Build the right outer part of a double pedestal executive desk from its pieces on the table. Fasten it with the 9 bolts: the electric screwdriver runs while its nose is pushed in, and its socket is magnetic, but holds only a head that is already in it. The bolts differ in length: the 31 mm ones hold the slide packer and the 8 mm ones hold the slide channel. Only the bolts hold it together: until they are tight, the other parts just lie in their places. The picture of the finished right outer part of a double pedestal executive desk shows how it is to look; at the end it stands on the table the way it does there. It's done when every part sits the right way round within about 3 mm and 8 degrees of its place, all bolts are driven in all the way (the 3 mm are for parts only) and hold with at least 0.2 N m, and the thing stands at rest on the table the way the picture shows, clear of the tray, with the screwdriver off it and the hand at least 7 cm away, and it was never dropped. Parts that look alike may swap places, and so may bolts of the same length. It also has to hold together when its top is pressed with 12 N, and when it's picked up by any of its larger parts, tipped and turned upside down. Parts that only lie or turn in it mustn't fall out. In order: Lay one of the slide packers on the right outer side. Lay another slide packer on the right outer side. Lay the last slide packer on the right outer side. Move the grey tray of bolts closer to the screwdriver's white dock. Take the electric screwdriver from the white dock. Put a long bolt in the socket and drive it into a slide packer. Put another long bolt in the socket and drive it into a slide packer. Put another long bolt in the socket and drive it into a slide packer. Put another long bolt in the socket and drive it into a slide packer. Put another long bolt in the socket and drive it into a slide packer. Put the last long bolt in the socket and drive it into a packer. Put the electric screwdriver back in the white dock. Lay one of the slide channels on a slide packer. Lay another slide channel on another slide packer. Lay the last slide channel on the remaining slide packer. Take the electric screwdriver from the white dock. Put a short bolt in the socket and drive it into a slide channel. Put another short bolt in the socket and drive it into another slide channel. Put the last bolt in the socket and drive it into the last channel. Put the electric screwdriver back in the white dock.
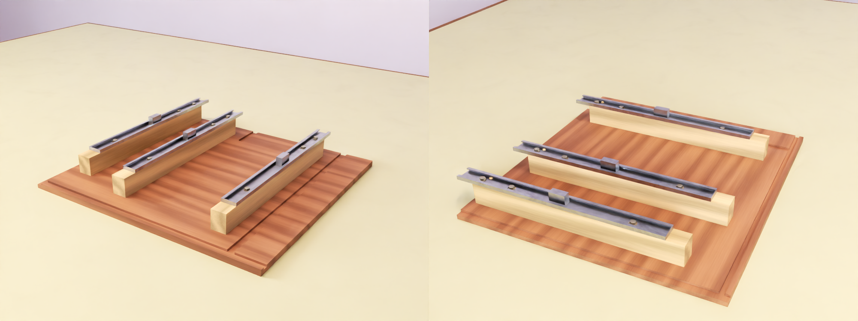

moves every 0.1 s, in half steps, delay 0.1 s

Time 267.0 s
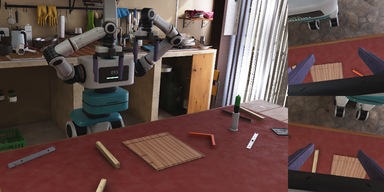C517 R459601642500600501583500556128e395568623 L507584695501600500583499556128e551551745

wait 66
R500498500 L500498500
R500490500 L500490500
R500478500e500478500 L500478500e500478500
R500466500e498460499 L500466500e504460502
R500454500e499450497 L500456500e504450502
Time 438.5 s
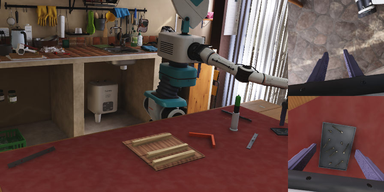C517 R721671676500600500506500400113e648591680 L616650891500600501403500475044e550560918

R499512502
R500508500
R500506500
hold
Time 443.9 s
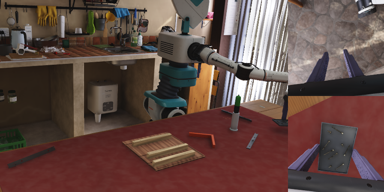C517 R721659676500600499505499400096e647587678 L616649891499600501403500475044e550560918

hold
hold
R498494499 L500500500 B497500498
R493494492 L505500498500502500500 B490500491
R482492477500504500500 L512500492500504500500 B479500481
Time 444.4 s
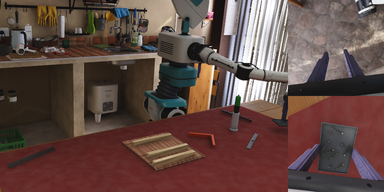C517 R718660673500600499504499400096e644587676 L616650890499600501403499477044e550560917

R472492459501508498500 L521498483500506500500 B467501471
R467492452501508498500 L525498478501508498500 B456502463
R463490455500508500500 L524498480501508498500 B449502457
R466490463500506500500 L522498481501506498500 B443502451
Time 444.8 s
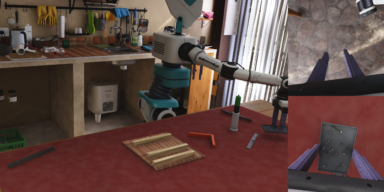C517 R682660640500600500488500401096e609583655 L616650871499600501400499493044e555559908

R472492470500506500500 L519500482500506500500 B438503447
R473492477 L513500486 B436503444
R480490486499504502500 L506500492499504497500 B436503444
R489490495497502501500 L503500497499502497500 B437504445
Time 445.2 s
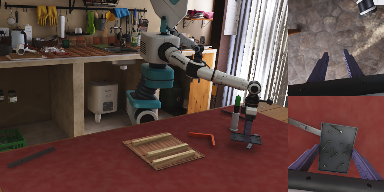C517 R624659606500600500468500405096e557579636 L607649845500600501401500514044e555559893

R500494504 L499500502 B440503449
R509492509500498500500 L496500509500498500500 B446502453
R520492514500496500500 L493502515500496500500 B454502460
R528494520500496500500 L491502520500496500500 B463502467
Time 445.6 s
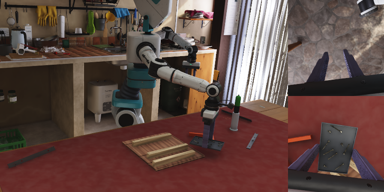C517 R577660590500600499456500410096e514580628 L593649829500600502404500527044e547559884

R537492525500494500500 L488502527500494500500 B472501476
R546492525500494500500 L486502531499492502500 B483500485
R551494528499492502500 L484502530499492502500
R550496525499492502500 L485502528500494500500
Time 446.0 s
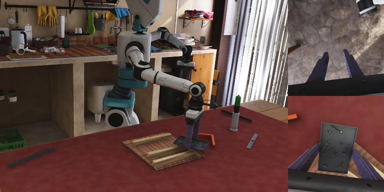C517 R568659590500600500455500411096e505585629 L584649830500600501404500527044e539560885

R540494523500494500500 L489502524500494500500
R518492513 L490500513
R505492504 L493498506
L498500504
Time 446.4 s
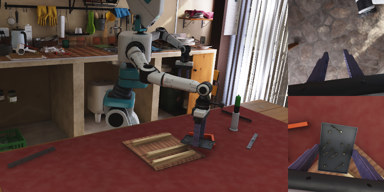C517 R575659593500600500458499409096e510587630 L582649833500600501403500524044e536561888

R503494503500498500500
hold
L499500502
hold
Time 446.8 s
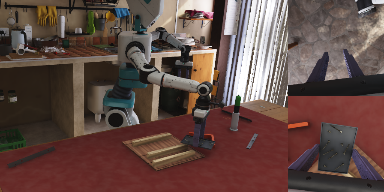C517 R575659594500600500459500409096e510587630 L582649833500600501403500524044e536561888

hold
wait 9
R498492499 L501500498 B504500496
R484492493500502500500 L507500490500502500500 B514500483
R457494478500508500500 L518502475500508500500 B528499465
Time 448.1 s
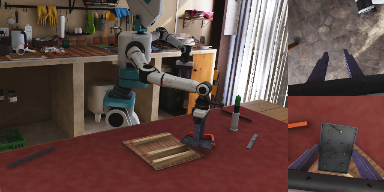C517 R572659591500600500456500410096e509587629 L587649830500600501404500526044e542561886

R430496466500512500500 L527502460500512500500 B541498450
R421496466500512500500 L525500454500512500500 B549497441
R435494479501510503500 L517500462500510500500 B551497439
R461492493501506503500 L509500480500506500500 B548498442
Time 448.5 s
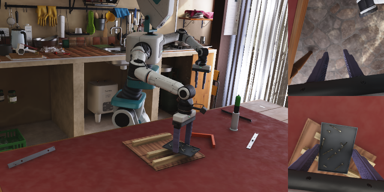C517 R546660571500600500435500424096e494579623 L620650800500600502413499550044e588560863

R495492502 L501500498 B540499451
R526490505498496499500 L494500519498496499500 B528499465
R559490509498490499500 L487498538498490499500 B513499483
R580490512500488500500 L484498550498488499500
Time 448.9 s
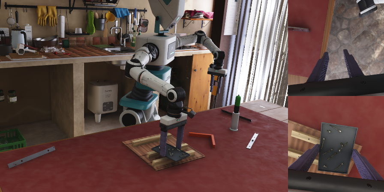C517 R542660565499600500429499430096e494582621 L636650785500600502418499557044e610560852

R581490515500488500500 L486500551500488500500
R557492510498492499500 L492500536500492500500
R526496505 L496500518500496500500
R508494501
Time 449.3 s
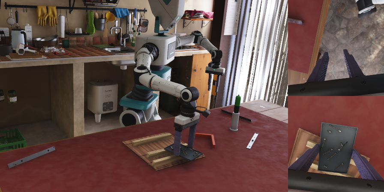C517 R554660567499600499433499426096e503587621 L633650794500600501414500552044e605561860

hold
R501492503
hold
L499500502
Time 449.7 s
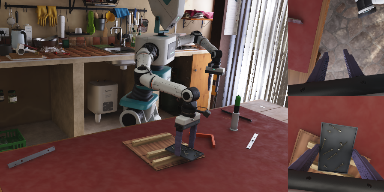C517 R555659567499600499433499426096e503587621 L633649794500600501414499552044e605561860

hold
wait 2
R505492513500496500500
R510492526500492500500
R515492540500490500500
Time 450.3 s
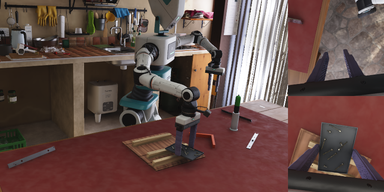C517 R556659570500600499435499424096e502587621 L633650794500600501414499552044e605561860

R517492545500488500500
R523494556500484500500
R526492564500482500500
R528492570500480500500
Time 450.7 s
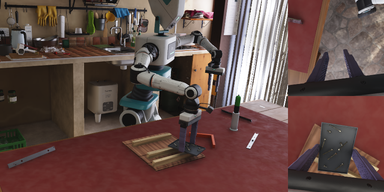C517 R561659582499600499445498417096e498585621 L633650794500600501414499552044e605561860

R528492570503480499500
R527494571503480499500
R527494571500480500500 L500500500
R528494570500480500500
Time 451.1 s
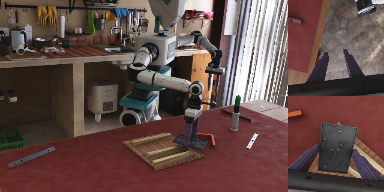C517 R567659597500600499458498409096e496584622 L633650794500600501414499552044e605561860

R528494570502480501500
R530494570502480501500
R530492570500480500500
R530492570501480498500
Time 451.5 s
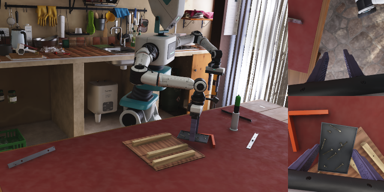C517 R573659613499600499473499404096e499587622 L633650794500600501414499552044e605561860

R529492572501478498500
R529492572500478500500
R527492571500480500500
R530492570503480499500
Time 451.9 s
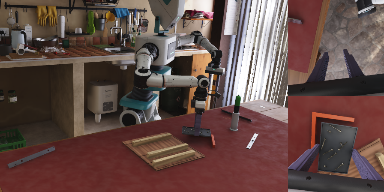C517 R580659629500600498489498401096e505592622 L633650794500600501414499552044e605561860

R527494571503480499500
R526494573500480500500
R528494574500480500500
R528494574500480500500
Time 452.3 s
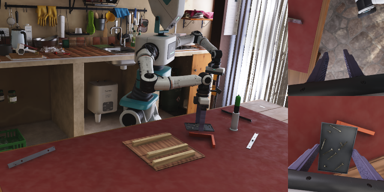C517 R586659645500600499504499400096e514598624 L633650794500600501414499552044e605561860

R529496572503480499500
R529496572503480499500
R529496572500480500500
R530496570500480500500
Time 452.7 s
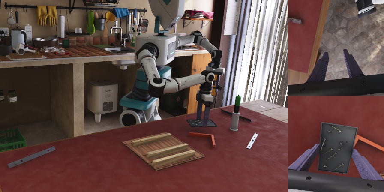C517 R592659661500600499520499402096e525604629 L633650794500600501414499552044e605561860

R530496570501480498500
R530496570501480498500e557504524
R531494573500478500500e562494524
R531492573500478500500
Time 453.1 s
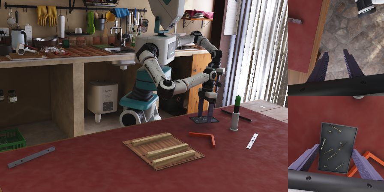C517 R599660676500600499535499406096e538606634 L633650794500600501414499552044e605561860

R528492574501480498500e560488527
R529492572503480499500
R527492571502480501500
R527492571500480500500
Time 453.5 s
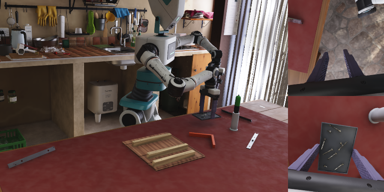C517 R605659693500600500550500413096e551605642 L633650794500600501414499552044e605562860

R528492570499480497500
R530492570501480498500e552480541
R528494570502480501500e552472541
R528494565501480498500
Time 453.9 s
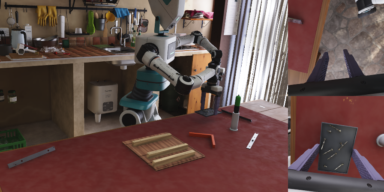C517 R611659708500600499563499422096e563602652 L633650794500600501414499552044e605561860

R527498563501482498500
R524504555501484498500
R519510546500488500500
R513516534500490500500
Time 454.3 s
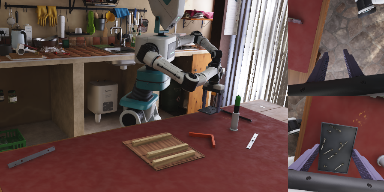C517 R616661720500600499572499430096e570602662 L633650794500600501414499552044e605561860

R508520526501492498500
R504524515
R501526507
R499524502500500500500
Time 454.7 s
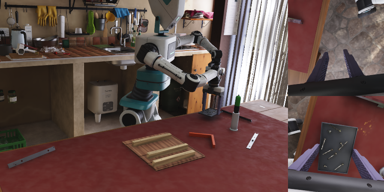C517 R618668724501600499574499433096e570604665 L633650794500600501414499552044e605561860

R497520501
R500514500
R500510500
R500504500
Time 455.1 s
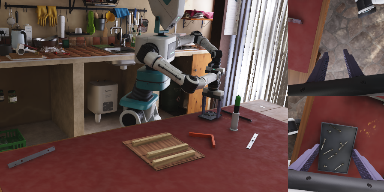C517 R618673724501600500574499433096e569606666 L633650794500600501414499552044e605561860

R500500500
R500498500
R499498502
hold
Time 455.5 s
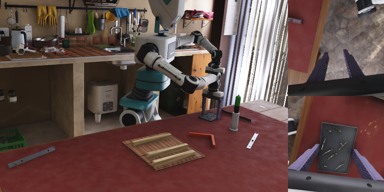C517 R618674724501600500574499433096e569607666 L633650794500600501414499552044e605561860

hold
hold
R500496500
hold
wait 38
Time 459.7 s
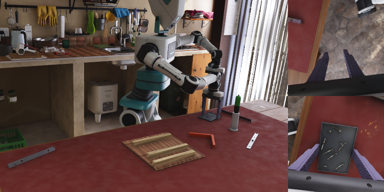C517 R618674724501600500574499433096e569607666 L633650794500600501414499552044e605561860

hold
hold
R500496500498500499518
R500502500
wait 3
